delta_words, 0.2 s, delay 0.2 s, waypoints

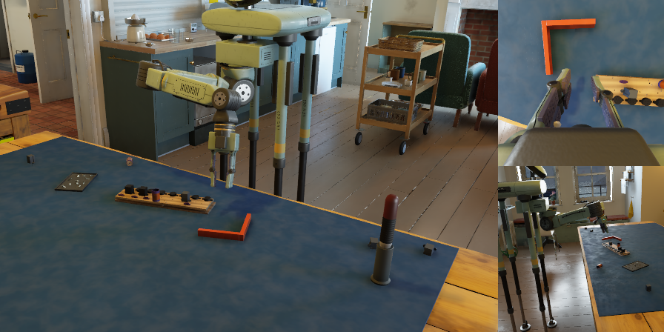R -69 595 1359, -4 94 -33, -98 2 19, 35. Base. Camera 707, 1 37 93, 100 -2 0

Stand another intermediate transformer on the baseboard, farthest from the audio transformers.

R right 87 near 35 tipnear 7 ccw 1 tipleft 1
